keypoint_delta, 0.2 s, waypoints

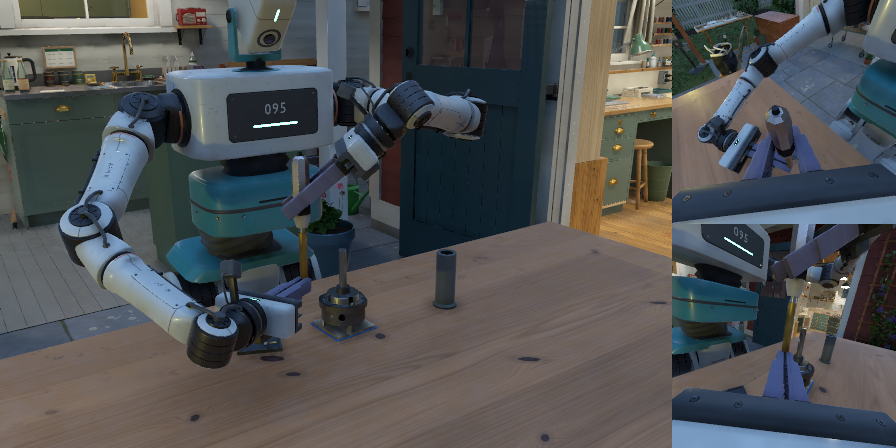R -65 433 1021, 43 7 90, 90 0 -43, 3. L -80 293 1029, -77 64 -3, -4 0 100, 30. Base. Camera 540, 0 30 95, 100 1 0

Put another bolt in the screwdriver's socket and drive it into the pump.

R501498500503497498495497502 L499505500503501472500502531 B500500500
